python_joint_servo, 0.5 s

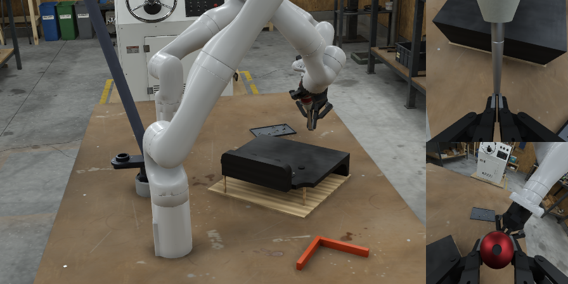R joints 20 37 -7 99 -81 47 -34, 493 130 236, 2 86 -51, 95 15 28, 37. L joints -31 60 -52 83 16 63 99, 535 229 93, -22 -46 -86, -91 42 1, 2. Camera 100 -1606 814, 5 92 -38, 100 -7 -4
right.servo_j([0.345, 0.654, -0.122, 1.734, -1.421, 0.828, -0.598])
right.gripper.move(0.037)
left.servo_j([-0.539, 1.048, -0.915, 1.450, 0.283, 1.104, 1.729])
left.gripper.move(0.002)

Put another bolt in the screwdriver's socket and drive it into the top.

right.servo_j([0.345, 0.652, -0.123, 1.736, -1.423, 0.827, -0.597])
right.gripper.move(0.027)
left.servo_j([-0.573, 1.027, -0.923, 1.513, 0.271, 1.027, 1.709])
left.gripper.move(0.001)
